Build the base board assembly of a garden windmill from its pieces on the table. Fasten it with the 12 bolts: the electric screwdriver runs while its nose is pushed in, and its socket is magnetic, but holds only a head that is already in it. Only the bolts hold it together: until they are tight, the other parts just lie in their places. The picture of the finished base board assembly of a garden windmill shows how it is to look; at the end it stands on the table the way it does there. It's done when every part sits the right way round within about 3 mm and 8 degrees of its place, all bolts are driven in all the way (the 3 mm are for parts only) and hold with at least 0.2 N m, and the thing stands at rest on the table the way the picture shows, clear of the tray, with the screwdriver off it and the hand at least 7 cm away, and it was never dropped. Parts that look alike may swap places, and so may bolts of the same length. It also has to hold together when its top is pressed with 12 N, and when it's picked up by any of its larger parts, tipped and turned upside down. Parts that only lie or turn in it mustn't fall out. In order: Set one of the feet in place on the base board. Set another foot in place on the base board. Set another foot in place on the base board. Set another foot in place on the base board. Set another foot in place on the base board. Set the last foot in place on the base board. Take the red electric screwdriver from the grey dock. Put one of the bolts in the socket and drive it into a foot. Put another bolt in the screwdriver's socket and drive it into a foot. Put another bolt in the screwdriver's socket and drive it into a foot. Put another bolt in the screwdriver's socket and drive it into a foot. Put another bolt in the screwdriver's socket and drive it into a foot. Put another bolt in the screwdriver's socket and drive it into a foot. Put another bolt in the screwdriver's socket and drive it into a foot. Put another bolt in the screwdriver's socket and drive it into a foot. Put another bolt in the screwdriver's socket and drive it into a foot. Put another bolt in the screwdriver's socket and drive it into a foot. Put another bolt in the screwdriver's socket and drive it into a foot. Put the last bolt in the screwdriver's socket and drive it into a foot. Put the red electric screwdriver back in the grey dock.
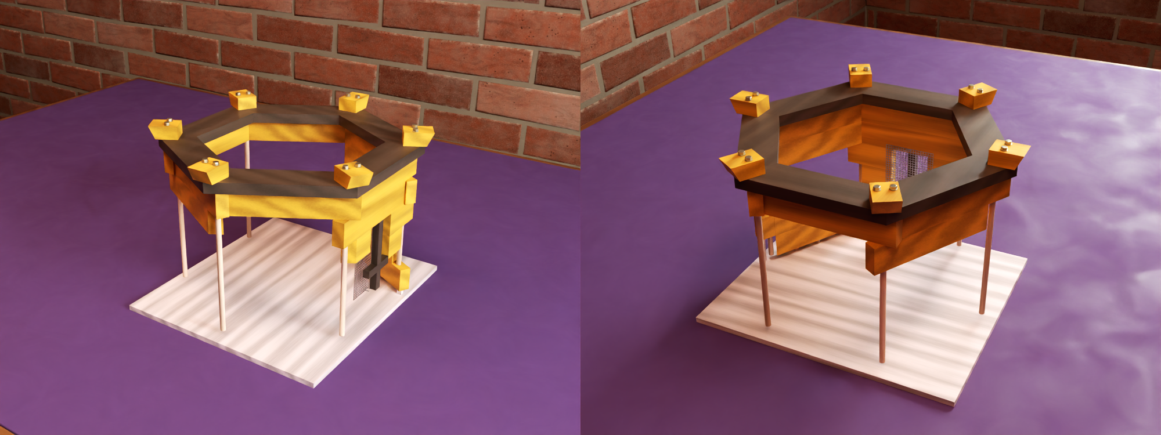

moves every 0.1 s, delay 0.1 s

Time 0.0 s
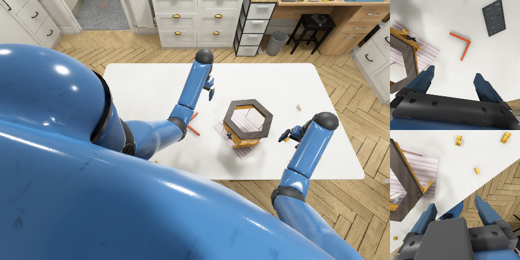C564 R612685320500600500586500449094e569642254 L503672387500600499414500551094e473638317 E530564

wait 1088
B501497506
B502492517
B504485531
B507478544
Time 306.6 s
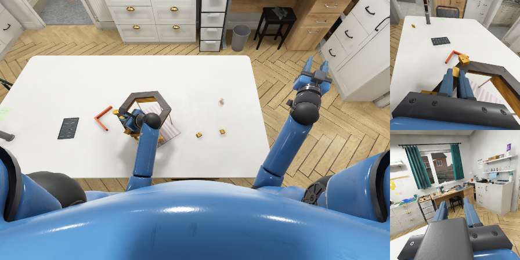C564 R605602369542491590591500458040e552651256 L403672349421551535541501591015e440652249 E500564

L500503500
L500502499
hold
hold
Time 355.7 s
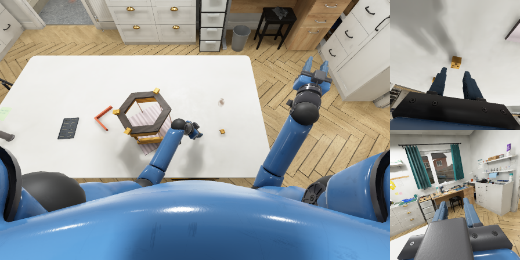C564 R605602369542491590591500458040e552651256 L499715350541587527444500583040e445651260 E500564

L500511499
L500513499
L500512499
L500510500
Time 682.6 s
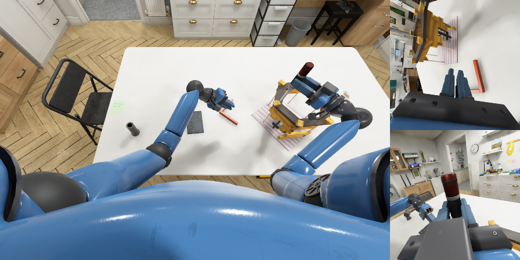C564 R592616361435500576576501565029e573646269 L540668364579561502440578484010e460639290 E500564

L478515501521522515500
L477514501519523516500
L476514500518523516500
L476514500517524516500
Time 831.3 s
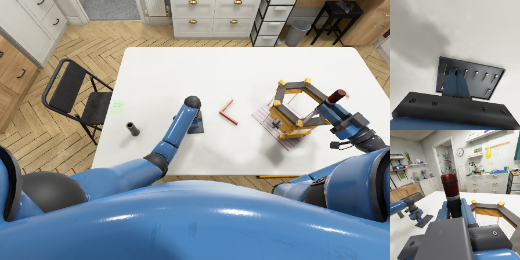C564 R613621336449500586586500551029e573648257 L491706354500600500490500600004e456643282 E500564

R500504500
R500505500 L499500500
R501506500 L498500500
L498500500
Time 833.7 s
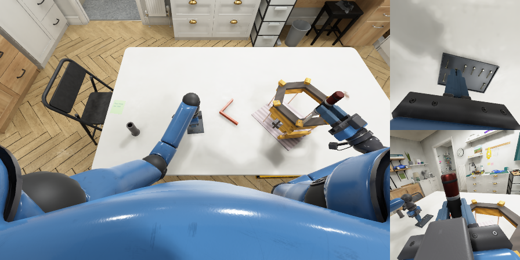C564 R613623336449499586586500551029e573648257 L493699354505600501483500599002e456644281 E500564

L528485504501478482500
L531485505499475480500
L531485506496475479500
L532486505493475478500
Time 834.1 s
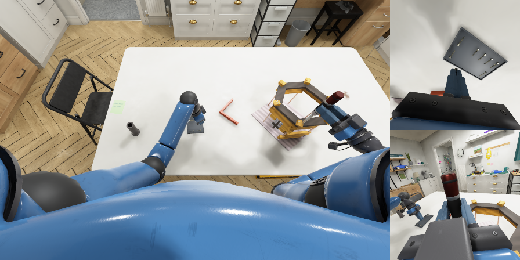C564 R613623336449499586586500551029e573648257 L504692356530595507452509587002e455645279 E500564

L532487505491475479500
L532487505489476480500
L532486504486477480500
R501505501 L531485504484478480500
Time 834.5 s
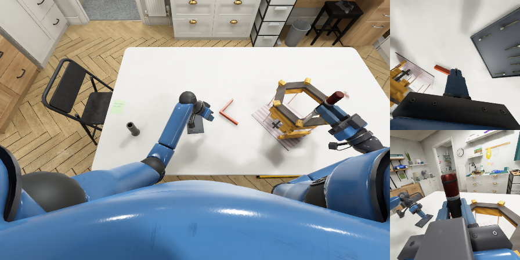C564 R613623336449499586586500551029e573648257 L517687358552585510432534565002e454645279 E500564

L529485504482479480500
L528485504481480481500
L528485504479480482500
R500505501 L528486503477481483500
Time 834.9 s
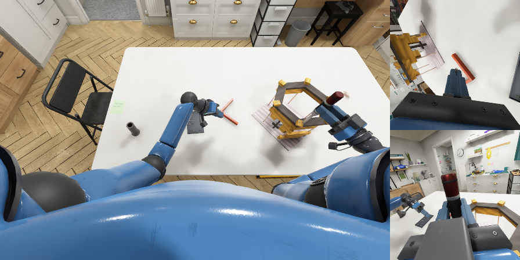C564 R613623336449499586586500551029e573648257 L531680359574567510433571523002e455644281 E500564

L528486503477483483500
L527486503476484483500
R501505501 L527486503475485484500
L526486503474486485500
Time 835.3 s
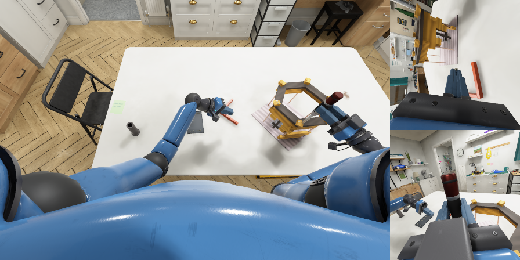C564 R613623336449499586586500551029e572648257 L543673361586550509453586478002e457643283 E500564

L525487504473486485500
L525487504472487486500
R501505500 L524488504472488486500
L524487505472489486500
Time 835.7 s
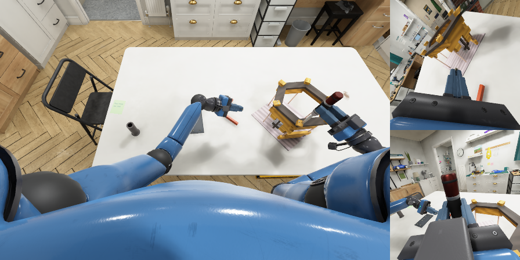C564 R613624336449499586586500551029e572648257 L553668362593536510477577441002e461641286 E500564

R501505501 L523488505471489487500
L523488505470490487500
L524487504470491487500
L522486504472492488500
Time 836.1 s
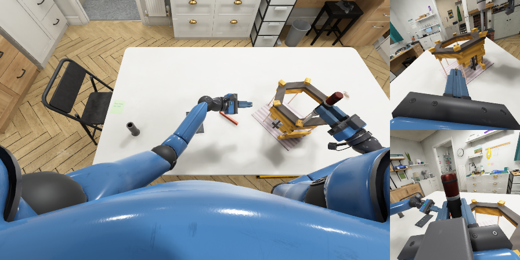C564 R613624336449499586586500551029e572648257 L563662364597521513502545411002e465638289 E500564

L520486503474493490500
L515487503480495492500
L510487502487497494500
L505491501493498497500
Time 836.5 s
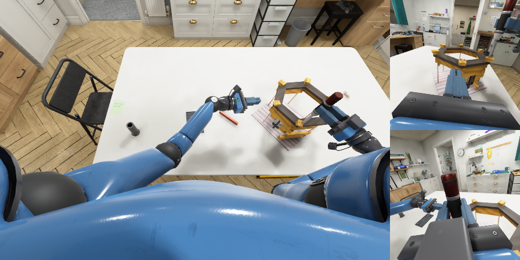C564 R613624336448499586586500552029e573648257 L572656365598511517517505402002e469636290 E500564

L503494501497499499500
L502497501
hold
hold
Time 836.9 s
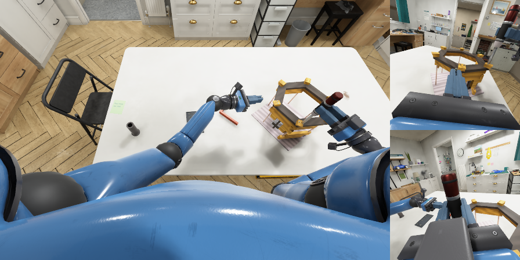C564 R613624336449499586586500551029e572648257 L573653365598510518518500402002e470636290 E500564

hold
hold
hold
hold
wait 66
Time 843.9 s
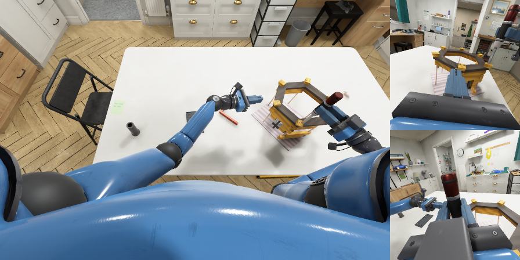C564 R613624336449499586586500551029e572648257 L573653365598510518518500402002e470636290 E500564

hold
hold
hold
hold
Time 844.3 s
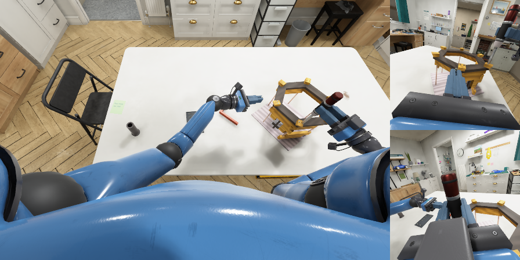C564 R613624336449499586586500551029e572648257 L573653365598510518518500402002e470636290 E500564

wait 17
R500503501499498499500
R500502501499497499500
R501501501500497500500
R501500501500497500500
R500498501 L500500500
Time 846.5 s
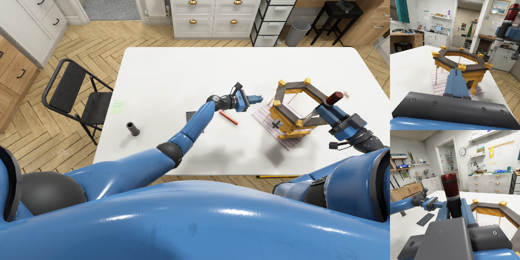C564 R613623336447499585585500553029e574648258 L573653365598510518518500402002e470636290 E500564

R499495501
R499491501
R499486500
R499488500
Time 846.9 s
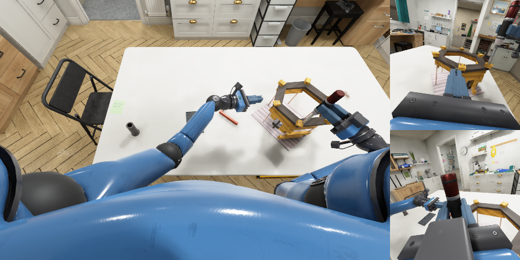C564 R613621336445500583583500555029e575647258 L572653365598510518518500402002e469636289 E500564

R498492500500499500500
R494493504500498500500
R488491509500497500500
R477491515501496500500
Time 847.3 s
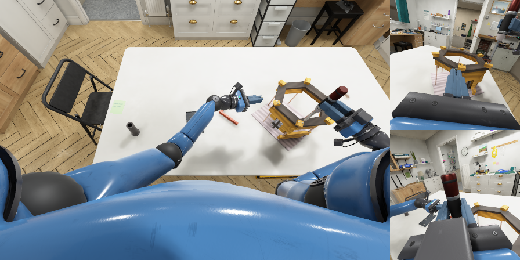C564 R612617337444500583583500556029e576647259 L573653365598510518518500402002e470636290 E500564

R467491520501494500500
R461493525500493500500
R459495529500492500500
R459495531501492500500
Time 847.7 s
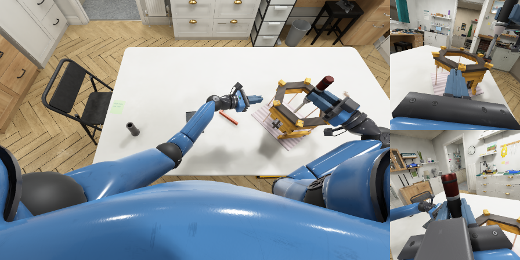C564 R601614344438500578578500562029e573647262 L573653365598510518518500402002e469636290 E500564

R460494530501492500500
R462494528500492500500
R465496526500492500500
R471499520500494500500
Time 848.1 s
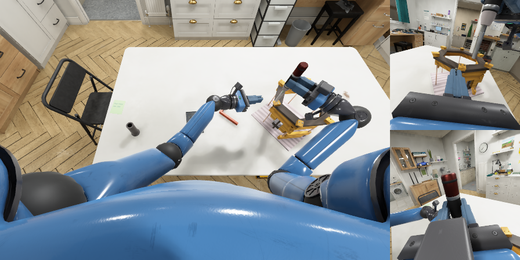C564 R581612359428499569569499572029e571646269 L573653365598510518518500402002e469636289 E500564

R479501514500496500500
R489502508
R496503503500499500500
hold
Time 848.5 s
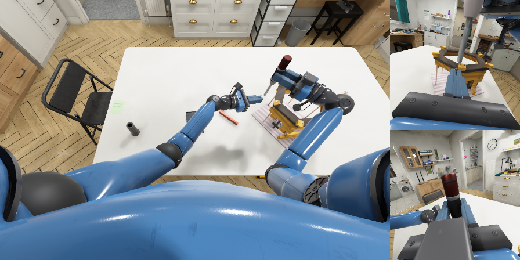C564 R571612365423499564564499577029e569645273 L573653365598510518518500402002e470636289 E500564

hold
hold
hold
hold
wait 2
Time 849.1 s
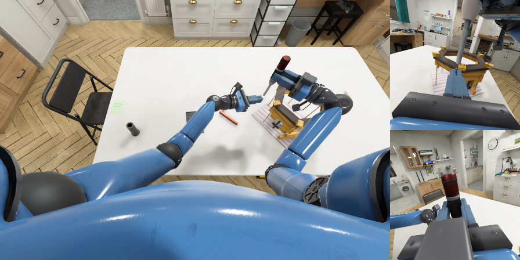C564 R571613366423500563563499577029e569645273 L573653365598510518518500402002e470636289 E500564

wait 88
L500497499
L501494499
L501494499
L500495499
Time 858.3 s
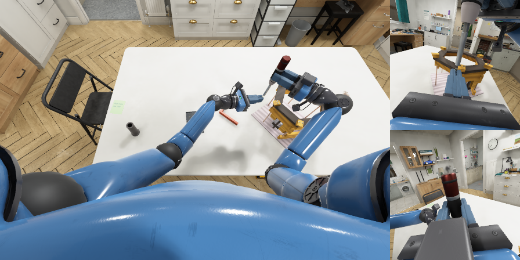C564 R571613366423500563563500577029e569645273 L573652365598510518518500402002e470636289 E500564

L500496499
L500497500
L500496500
L500496499
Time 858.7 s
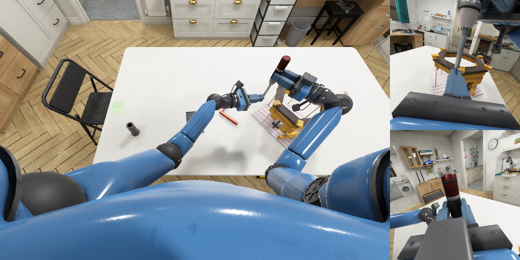C564 R571613366423500563563500577029e569645273 L573650365598510518518500402002e469636289 E500564

L500496499
L500496499
L500495500
L500495500
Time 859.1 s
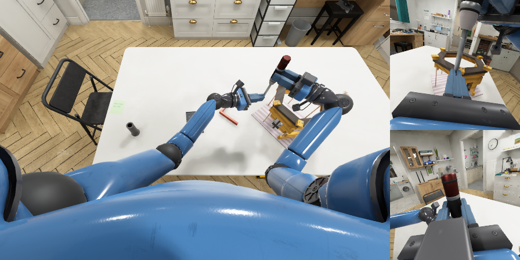C564 R571613366423499563563500577029e569645273 L573650365598510518518500402002e469636289 E500564

L500495500
R499501500 L500495500
L500495499
L500495499
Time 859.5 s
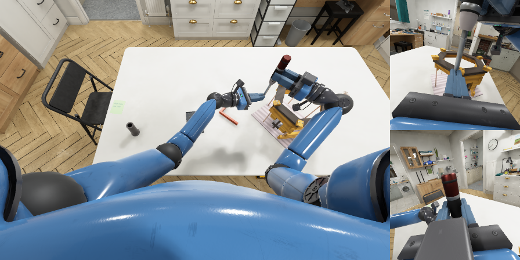C564 R571612366423499563563500577029e569645273 L573649365598511518518500402002e469636289 E500564

hold
hold
hold
L500499500
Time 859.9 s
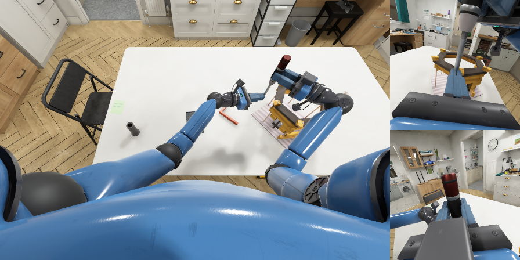C564 R571612366423499563563500577029e569645273 L573648365598511518518500402001e469636289 E500564

L500500499
L500501499
hold
hold
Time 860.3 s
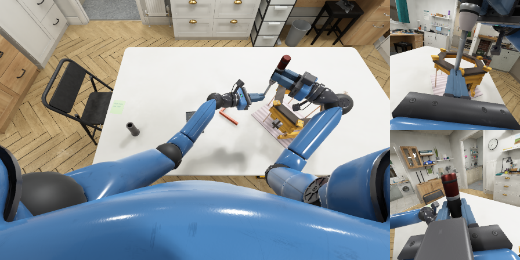C564 R571613366423500563563500577029e569645273 L573649365598510518518500402001e469636289 E500564

hold
hold
hold
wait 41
L500499499500500499514
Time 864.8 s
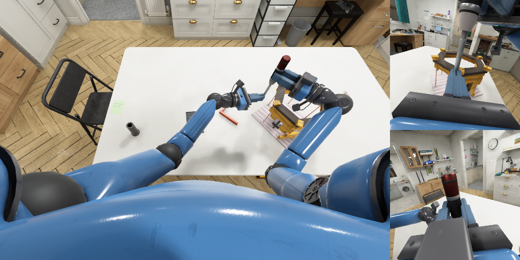C564 R571613366423500563563500577029e569645273 L573649365598510518518500402001e469636289 E500564

L500499499500500499508
hold
L500499500500500500500
hold
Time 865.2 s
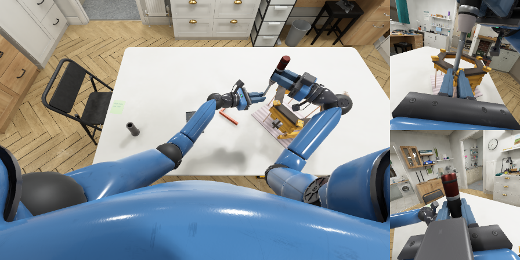C564 R571613366423500563563500577029e569646273 L573649365598509518518500402009e469636289 E500564

hold
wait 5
L498500499
R500499499 L496499499
R504499498501501500500 L493498498
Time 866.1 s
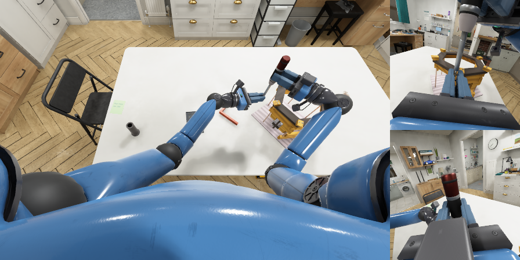C564 R571613366423500563563500577029e569645273 L573649365598510518518500402009e469636289 E500564

R509499496501502500500 L490498497
R519499492500504500500 L486499497503501501500
R529497487500507500500 L484501498507502503500
R539497484500508500500 L483504498512504506500
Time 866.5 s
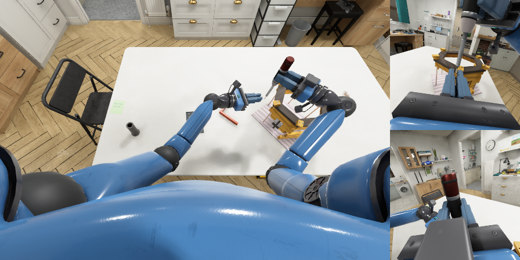C564 R575613364425499566566500575029e570646271 L569649364598510518518502402008e467638287 E500564

R546498482500509500500 L482508497518506509500
R550498482500510500500 L481511497524508512500
R550497483500511500500 L480512497527510514500
R549497483500511501500 L478513498528511514500
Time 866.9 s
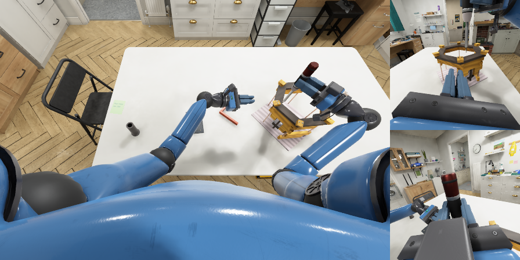C564 R595612357435500576576500565029e575645268 L561652363597519513507529405008e463640286 E500564

R549497482501510501500 L478514498528512514500
R549498481501510500500 L478514497527513514500
R550499481500511500500 L478513498526513514500
R550499481500511500500 L477514499526514515500
